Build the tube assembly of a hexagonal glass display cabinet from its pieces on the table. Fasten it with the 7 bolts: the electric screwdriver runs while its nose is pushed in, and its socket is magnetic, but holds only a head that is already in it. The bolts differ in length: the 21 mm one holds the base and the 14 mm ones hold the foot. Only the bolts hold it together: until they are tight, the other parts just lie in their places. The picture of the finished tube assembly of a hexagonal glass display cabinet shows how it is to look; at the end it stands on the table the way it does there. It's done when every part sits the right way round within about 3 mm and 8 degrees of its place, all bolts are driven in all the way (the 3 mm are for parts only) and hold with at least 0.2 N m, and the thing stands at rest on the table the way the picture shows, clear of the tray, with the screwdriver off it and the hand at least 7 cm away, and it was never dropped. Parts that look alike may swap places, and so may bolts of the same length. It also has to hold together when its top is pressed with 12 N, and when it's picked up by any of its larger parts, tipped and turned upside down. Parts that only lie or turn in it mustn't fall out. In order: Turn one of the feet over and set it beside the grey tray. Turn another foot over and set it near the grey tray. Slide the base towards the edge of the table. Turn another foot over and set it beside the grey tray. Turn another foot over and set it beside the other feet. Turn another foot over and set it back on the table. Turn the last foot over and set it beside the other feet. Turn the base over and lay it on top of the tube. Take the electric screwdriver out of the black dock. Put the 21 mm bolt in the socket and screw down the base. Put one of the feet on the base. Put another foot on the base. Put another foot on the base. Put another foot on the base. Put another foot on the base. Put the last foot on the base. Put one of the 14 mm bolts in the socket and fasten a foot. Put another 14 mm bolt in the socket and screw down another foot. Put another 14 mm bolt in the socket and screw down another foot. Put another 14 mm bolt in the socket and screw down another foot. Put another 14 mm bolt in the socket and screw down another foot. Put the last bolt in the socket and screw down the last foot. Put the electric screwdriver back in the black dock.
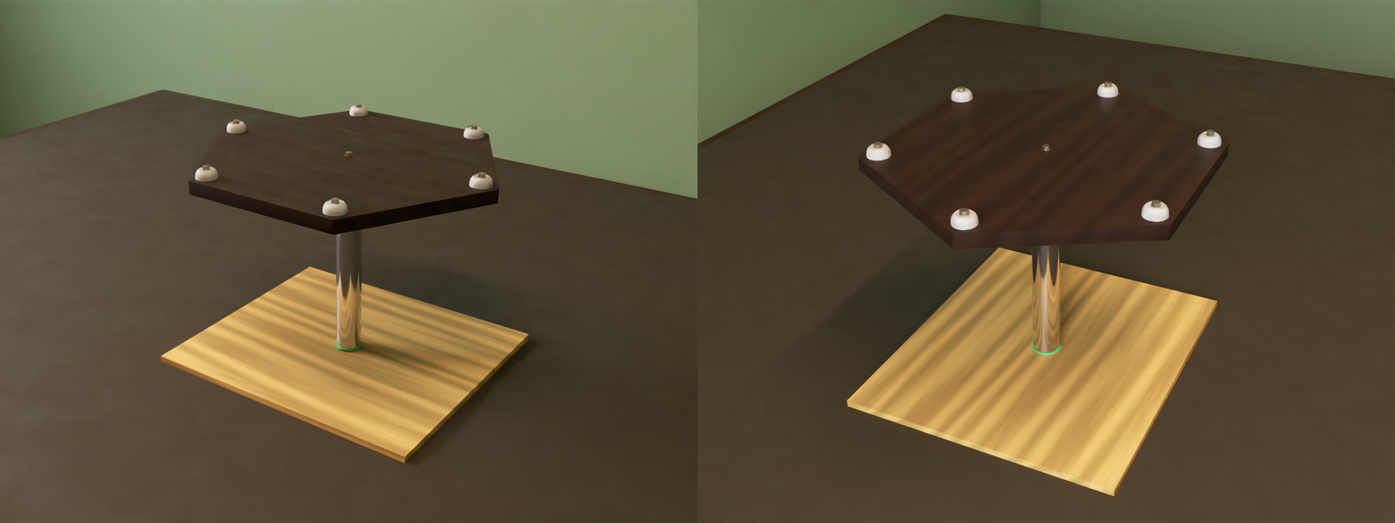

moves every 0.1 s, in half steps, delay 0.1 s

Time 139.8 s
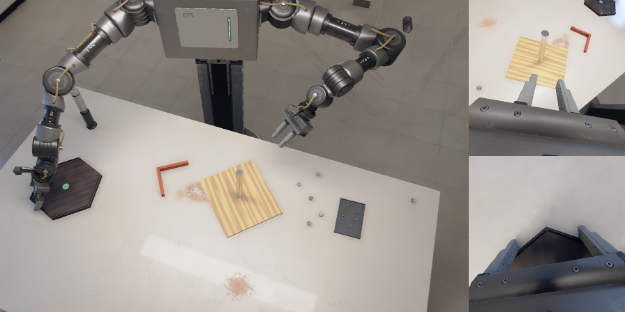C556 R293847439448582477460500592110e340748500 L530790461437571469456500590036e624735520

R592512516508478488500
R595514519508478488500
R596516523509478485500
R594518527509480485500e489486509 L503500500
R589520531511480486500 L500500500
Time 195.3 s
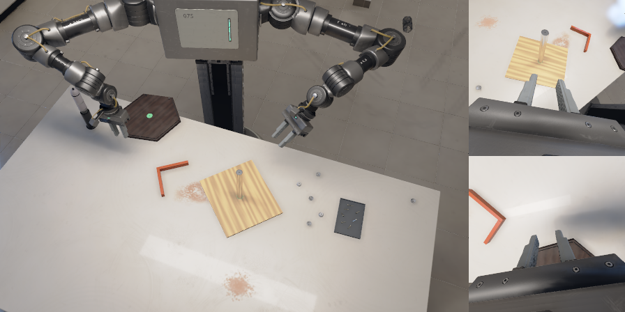C556 R378819492507599486406511533032e321724520 L530791461437571469456500590036e624736520

R542434412483456488500
R546430417480454488500
R550430419477452488500
R555430425473448489500
R560430431470446488500
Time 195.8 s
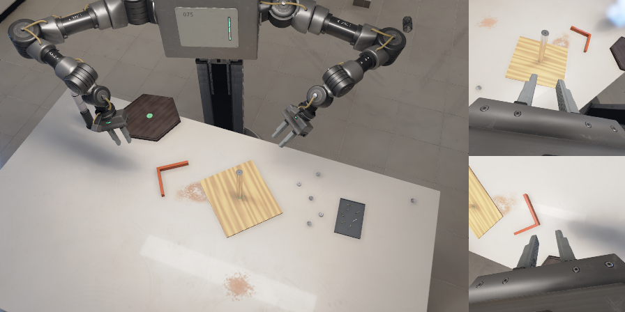C556 R391799469526594477404524488032e323717517 L530791461437571469456500590036e624735520

R562434443466444489500
R564438456462444492500
R567448472461446493500
R567454484461450493500
R563464498461454493500
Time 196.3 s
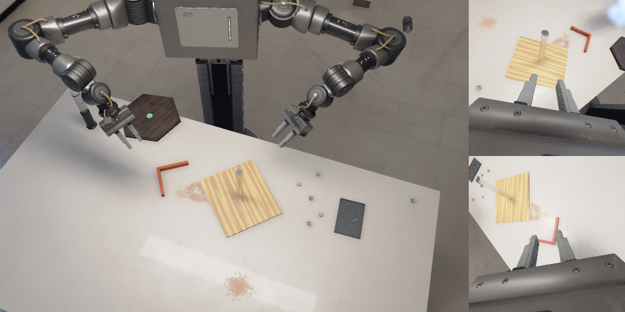C556 R405785457544584468421520442032e325715514 L530790461437571469456500590036e624735520

R559470509462460495500
R547478514469468497500
R532486510479480496500
R518494506489490496500e498500504
R507498502496496498500
